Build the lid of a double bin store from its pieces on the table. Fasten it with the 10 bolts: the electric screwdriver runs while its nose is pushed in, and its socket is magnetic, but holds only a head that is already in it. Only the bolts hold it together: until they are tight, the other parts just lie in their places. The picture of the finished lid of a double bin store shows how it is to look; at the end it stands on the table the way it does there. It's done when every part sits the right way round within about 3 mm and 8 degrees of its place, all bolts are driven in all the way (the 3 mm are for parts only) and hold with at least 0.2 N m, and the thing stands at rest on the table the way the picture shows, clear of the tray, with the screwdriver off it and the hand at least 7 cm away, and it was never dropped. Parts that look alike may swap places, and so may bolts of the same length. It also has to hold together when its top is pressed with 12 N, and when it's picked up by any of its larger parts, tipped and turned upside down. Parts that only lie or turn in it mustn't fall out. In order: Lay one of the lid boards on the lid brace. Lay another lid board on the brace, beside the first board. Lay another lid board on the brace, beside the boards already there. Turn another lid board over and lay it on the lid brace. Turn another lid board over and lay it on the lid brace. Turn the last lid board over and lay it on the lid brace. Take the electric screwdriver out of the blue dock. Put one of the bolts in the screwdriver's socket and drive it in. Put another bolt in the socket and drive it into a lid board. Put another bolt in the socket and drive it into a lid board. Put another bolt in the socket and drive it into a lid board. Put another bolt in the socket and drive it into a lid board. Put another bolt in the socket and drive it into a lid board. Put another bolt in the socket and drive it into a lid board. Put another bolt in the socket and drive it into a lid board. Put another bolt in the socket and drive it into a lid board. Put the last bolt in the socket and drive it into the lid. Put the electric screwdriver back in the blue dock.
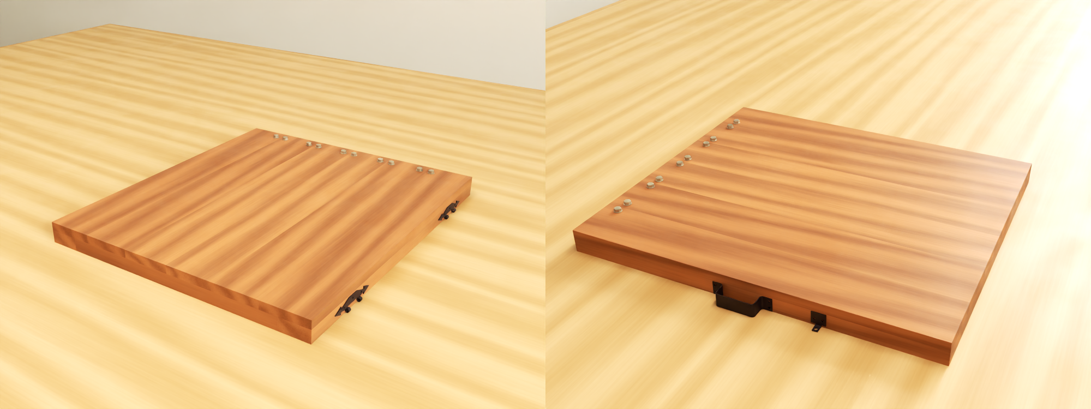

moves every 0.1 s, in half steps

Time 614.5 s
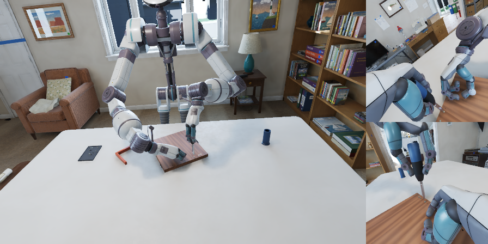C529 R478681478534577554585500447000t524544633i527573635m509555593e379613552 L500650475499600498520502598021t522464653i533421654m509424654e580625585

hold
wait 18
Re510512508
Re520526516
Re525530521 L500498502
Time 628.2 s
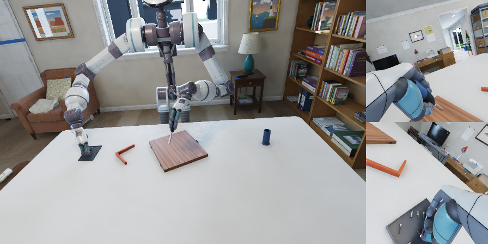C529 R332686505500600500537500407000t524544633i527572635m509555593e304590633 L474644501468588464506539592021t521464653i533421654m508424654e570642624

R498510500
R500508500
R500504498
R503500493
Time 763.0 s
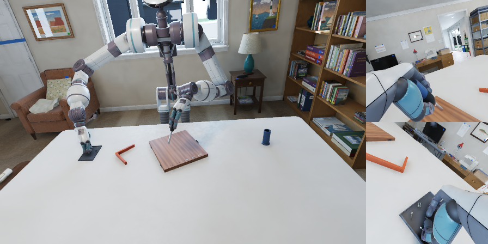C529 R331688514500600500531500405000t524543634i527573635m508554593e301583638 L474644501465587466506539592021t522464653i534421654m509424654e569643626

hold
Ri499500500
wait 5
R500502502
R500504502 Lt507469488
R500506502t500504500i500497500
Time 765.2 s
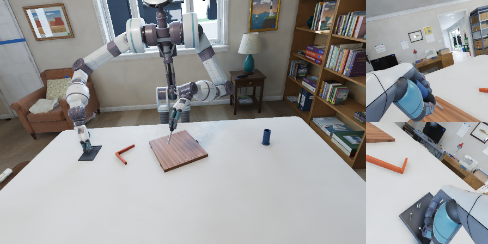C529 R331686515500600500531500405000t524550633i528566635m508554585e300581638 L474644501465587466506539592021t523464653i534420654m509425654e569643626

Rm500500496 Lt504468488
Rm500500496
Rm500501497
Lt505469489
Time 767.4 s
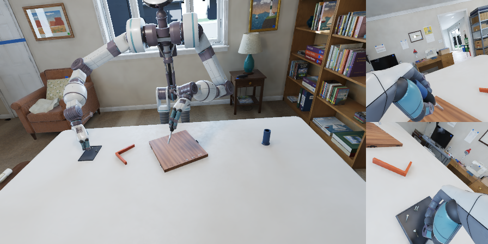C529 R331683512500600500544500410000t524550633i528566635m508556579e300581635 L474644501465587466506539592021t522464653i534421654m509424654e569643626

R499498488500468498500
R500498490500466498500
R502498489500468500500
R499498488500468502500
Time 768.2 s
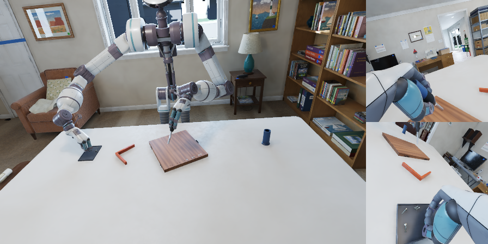C529 R331683507500600500582500442000t524550633i528566635m508556579e306592624 L474644501465587466506539592021t522464653i534421654m509424654e569643626

R500500490500468500500
R500500490502468502500
R501500487502468502500
R499500488500468500500 Lm500508497
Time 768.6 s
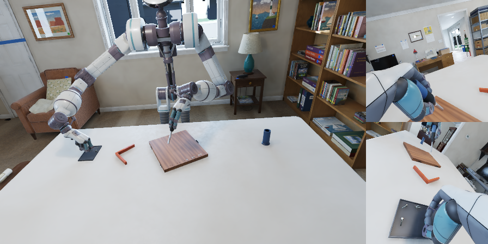C529 R331683505500600500593500464000t524550633i528566635m508556579e310596616 L474644501465587466506539592021t522464653i534421654m509424654e569643626

R500500490500468500500
R500500492502468502500
R502500489502468502500
R502502489502468502500
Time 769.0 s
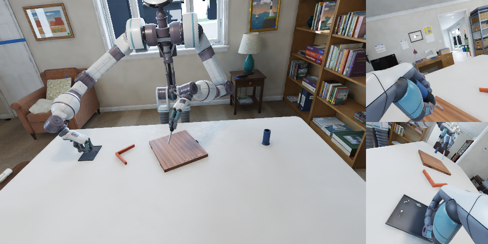C529 R331683503500600500599500488000t524550633i528566635m508556579e313598607 L474644501465587466506539592021t523464653i534421654m510424654e569643626

R499502488500468502500
R500502490500468500500
R500504490502468500500
R502506489502470502500
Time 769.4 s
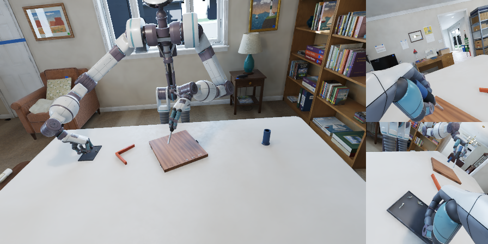C529 R331683500501600500599499513000t524550633i528566635m508556579e318599597 L474644501465587466506539592021t523464653i534421654m510424654e569643626

R500506490500474502500
R500506492500478502500
R499506494500484502500
R501506496500490502500
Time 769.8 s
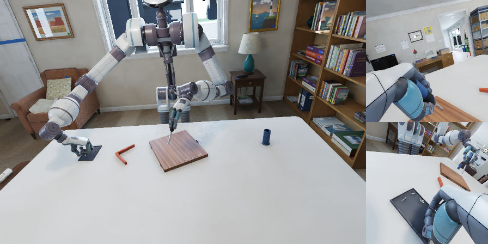C529 R331685498500600500596500529000t524550633i528566635m508556579e321600591 L474644501465587466506539592021t523464653i534421654m510424654e569643626

R500506498
hold
hold
Li496522492
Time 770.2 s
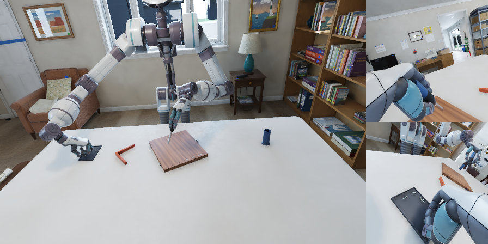C529 R331685498500600500595500531000t524550633i528566635m508556579e322600590 L474644501465587466506539592021t523464653i534421654m510424654e569643626

hold
hold
Lt505469489
R500504500
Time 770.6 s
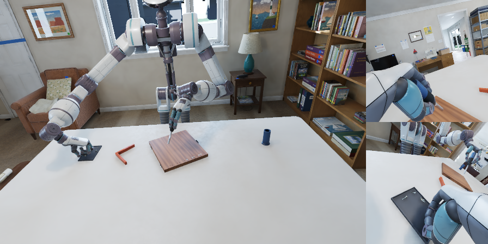C529 R331685498500600500595500531000t524550633i528566635m508556579e322600590 L474644501465587466506539592021t523464653i534420654m510424654e569643626

R500508500
R500508500
R500508500 Lt504469489
R500510500
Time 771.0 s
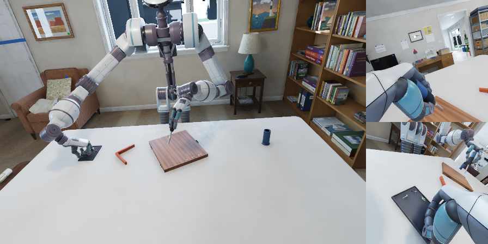C529 R331687498500600500595500531000t524550633i528566635m508556579e323601589 L474644501465587466506539592021t523464653i534420654m510424654e569643626

R500510502
R502508500
R502506500t500503499i500497499
R500500500t500501500i500499500
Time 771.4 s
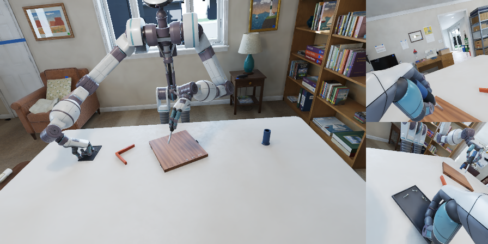C529 R331688498500600500595500531000t524550633i528566635m508556579e323601589 L474644501465587466506539592021t522464653i534420654m510424654e569643626

Rt500499500i500501500
hold
Rt500498500i500502500
Ri500502500
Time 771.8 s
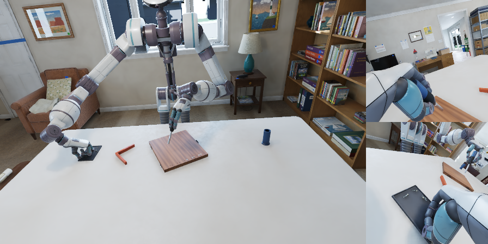C529 R331688498500600500595500531000t524549633i528567635m508556579e323601589 L474644501465587466506539592021t522464653i534420654m510424654e569643626

Rt500497500i499504500
hold
Ri500502500
R500498500
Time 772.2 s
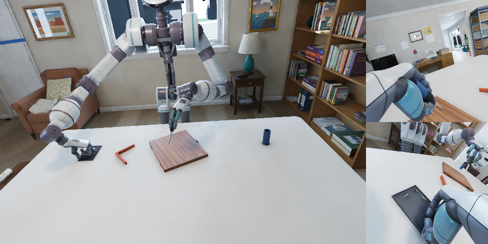C529 R331688498500600500595500531000t524546633i528571634m508556579e323601589 L474644501465587466506539592021t522464653i534420654m510424654e569643626

R500494502
R498488500t500499500m500499505
R498484500i499501500m500498509
R500484500i499501501m500498509
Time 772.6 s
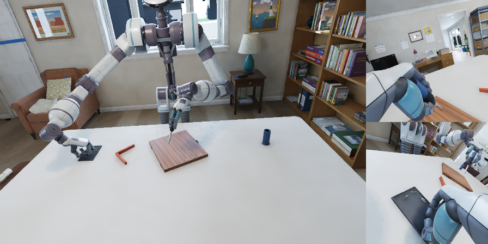C529 R331686498500600500595500531000t524546633i527571635m508554586e322600590 L474644501465587466506539592021t522464653i534420654m510424654e569643626

R500490500m500500507
Rm500500503
Rm500500503
Rm500501503
hold
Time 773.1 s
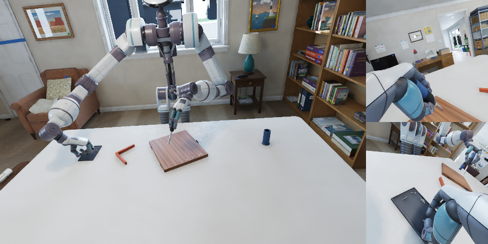C529 R331685498500600500595500531000t524546633i527572636m508554592e322600590 L474644501465587466506539592021t522464653i534420654m510424654e569643626

hold
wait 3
R498500502
R499498504500502500500
R497498507500508500500
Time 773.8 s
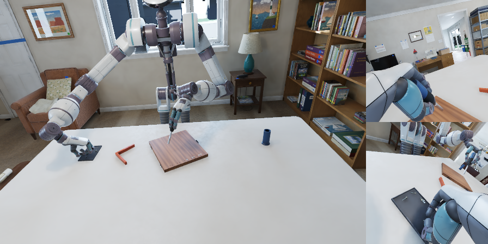C529 R331685499500600500595500530000t524545633i527572636m508555593e321600590 L474644501465587466506539592021t522464653i534420654m510424654e569643626

R497498507500514500500
R498498509500520498500
R500498508502526498500
R497498505502532498500
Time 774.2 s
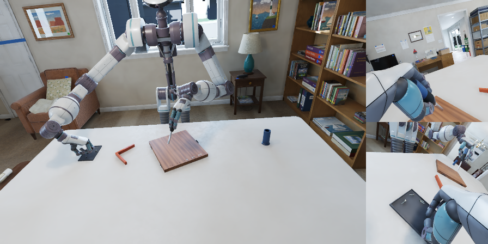C529 R331684500500600501599500516000t524545633i527572636m508555593e319600596 L474644501465587466506539592021t522464653i534420654m510424654e569643626

R498498502500536498500 Lt504469489
R498500502500536498500
R498500502500536498500 Li497521492
R498500502499536496500 Lm499509496
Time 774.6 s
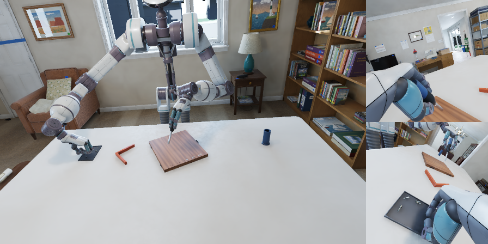C529 R330684501501600502599499489000t524545633i527572636m508555593e316601604 L474644501465587466506539592021t522464653i534420654m510424654e569643626

R500498502497536497500
R501500504498536498500e481492545 Li496521492
R499500504500536498500
R497500503500536498500
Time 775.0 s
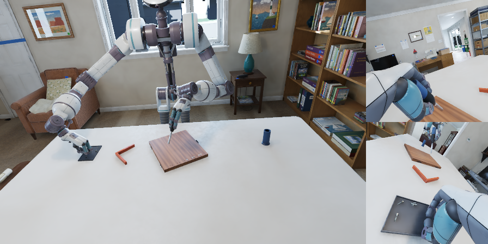C529 R330684501503600501593498462000t524545633i527572636m508555593e313599612 L474644501465587466506539592021t521464653i534421654m509424654e569643626

R498500502498536498500
R498500502498536498500
R499500504497536497500
R499500504497536497500
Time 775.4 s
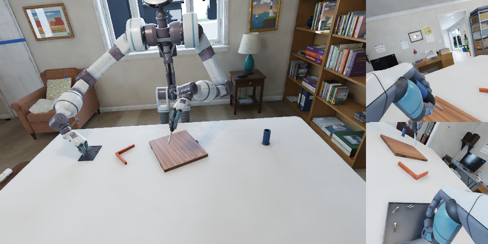C529 R330684501505600499579496439000t524545633i527572636m508555593e310598621 L474644501465587466506539592021t521464653i534421654m509424654e569643626

R498500502498536498500
R500500502498536498500
R499500504498536498500e482474530 Lt506469489
R499500504498536500500
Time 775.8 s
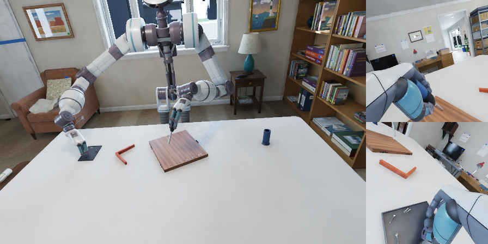C529 R330684502505600497559495419000t524545633i527572636m508555593e307594628 L474644501465587466506539592021t521464653i534421654m509424654e569643626

R499500504498536498500
R501500504498536498500 Lt505469489
R499500504498536498500
R500498502498536498500
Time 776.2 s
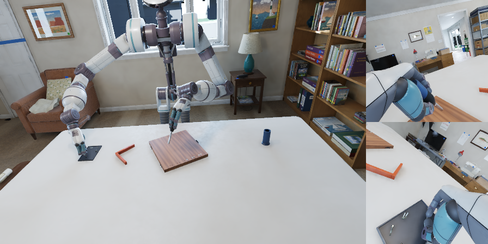C529 R329684502505600495535494406000t524545633i527572636m508555593e304589633 L474644501465587466506539592021t522464653i533420654m509424654e569643626

R503500503498536500500
R500498502498536500500
R500500502498536498500
R500500502498536498500
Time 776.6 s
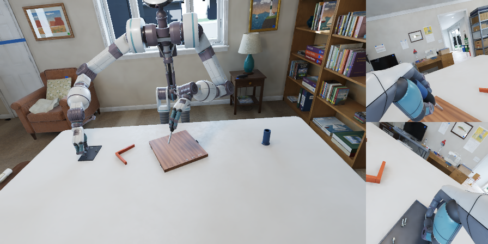C529 R330683503505600493508492401000t524545633i527572636m508555593e305592638 L474644501465587466506539592021t522464653i533420654m509424654e569643626

R501500504498538500500
R499500504498538502500
R499502504498536502500
R498502502498536502500
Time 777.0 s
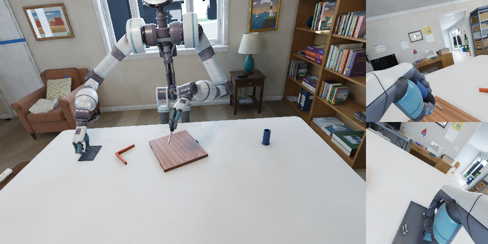C529 R330683503503599490481491402000t524545633i527572636m508555593e315607645 L474644501465587466506539592021t522464653i533420654m509424654e569643626

R498500502498538502500
R501500504500538502500
R501502504500538502500
R502502502498536502500
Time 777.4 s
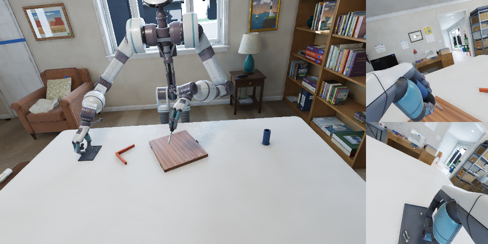C529 R329683504500599488455490411000t524545633i527572636m508555593e328621648 L474644501465587466506539592021t522464653i533420654m509424654e569643626

R501502504498536502500
R503502503500538502500
R502500502500538502500
R502500502500536502500e555542478
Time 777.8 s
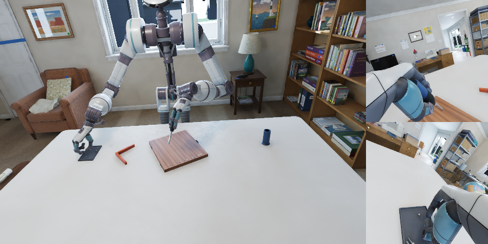C529 R329683504497599487432488427000t524545633i527572636m508555593e341632647 L474644501465587466506539592021t522464653i533420654m509424654e569643626

R502502502500536502500
R502502502500536502500
R502502502500538502500
R503502503500536502500
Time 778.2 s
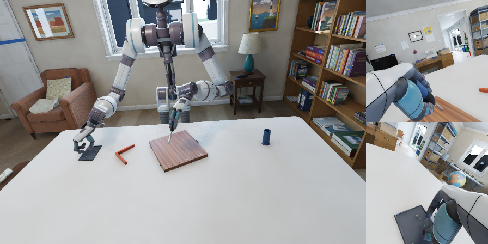C529 R329683505493599487415487449000t524545633i527572636m508555593e353640642 L474644501465587466506539592021t522464653i533420654m509424654e569643626

R503502503501532504500e542522469
R501500504503528503500
R499500506502522502500
R500502508502514500500
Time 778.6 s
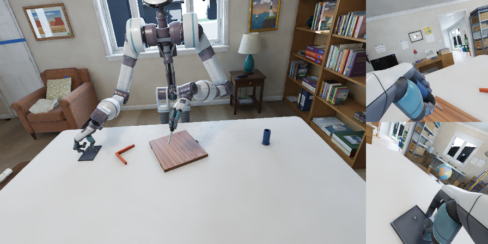C529 R329683506489599489407486467000t524545633i527572636m508555593e361644637 L474644501465587466506539592021t522464653i533420654m509424654e569643626

R499500506
R498498502500502502500
hold
hold
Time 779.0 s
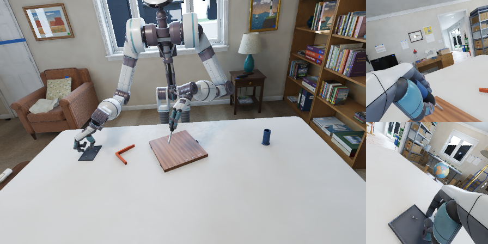C529 R328683507488599489406486470000t524545633i527572636m508555593e362645636 L474644501465587466506539592021t522464653i533420654m509424654e569643626

hold
hold
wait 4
Lt504469489
hold
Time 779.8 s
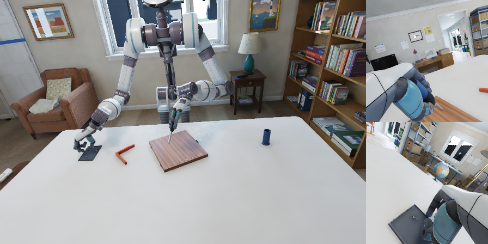C529 R328683507488599490406486470000t524545633i527572636m508555593e362645636 L474644501465587466506539592021t522464653i533421654m509424654e569643626

hold
Lt505469489
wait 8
Lt506469489
hold
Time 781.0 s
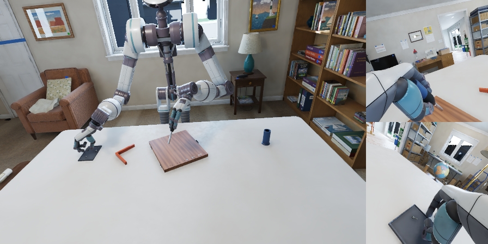C529 R328683507488599490406486470000t524545633i527572636m508555593e362645636 L474644501465587466506539592021t521464653i533421654m509424654e569643626

hold
hold
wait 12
R502502500t500499501i500501500
R501502496
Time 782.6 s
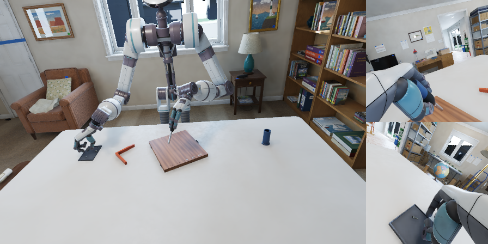C529 R329683507488599490406486470000t524545633i527572636m508555593e362645636 L474644501465587466506539592021t522464653i533421654m509424654e569643626

R502502491t500499500
R504504489
R504506489
R504504489500500498500
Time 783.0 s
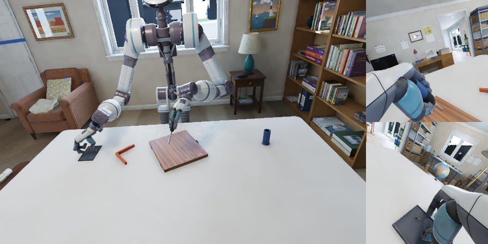C529 R329684504488599490406486470000t524544633i527573636m508555593e362645634 L474644501465587466506539592021t522464653i533421654m509424654e569643626

R504502489
R504502491
R504504491
R504504491
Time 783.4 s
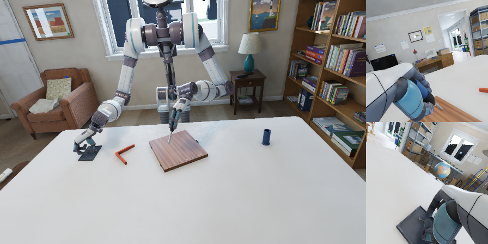C529 R330684502489599490406487470000t524544633i527573636m508555593e363645632 L474644501465587466506539592021t522464653i533421654m509424654e569643626

R504504491
R502504491
R501508494
R500510498
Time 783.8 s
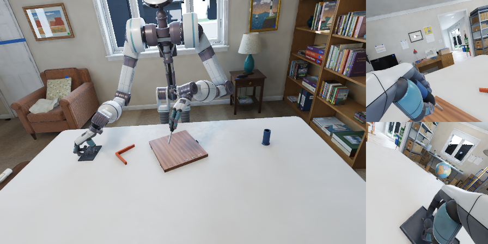C529 R331686500489599490406487470000t524544633i527573636m508555593e364645630 L474644501465587466506539592021t522464653i533421654m509424654e569643626

R500512500
R500510500
R500510500
R500510500e496498499
